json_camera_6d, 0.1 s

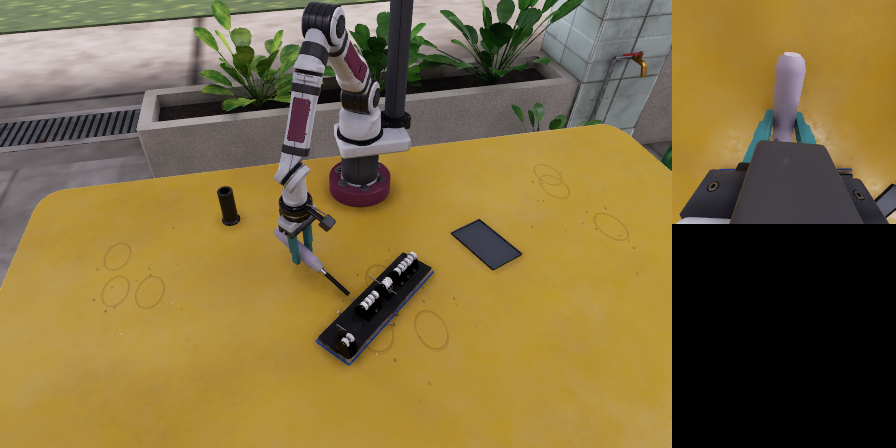R -77 68 1117, 3 68 73, 65 -57 50, 29. Camera 860, -2 -73 -68
{"arm": {"position": [-0.077, 0.068, 1.117], "rotation": [-0.757, -0.463, 0.461, 0.653, -0.570, 0.499], "gripper": 0.029}}

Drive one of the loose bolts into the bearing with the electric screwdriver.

{"arm": {"position": [-0.076, 0.072, 1.118], "rotation": [-0.757, -0.463, 0.462, 0.653, -0.570, 0.499], "gripper": 0.000}}
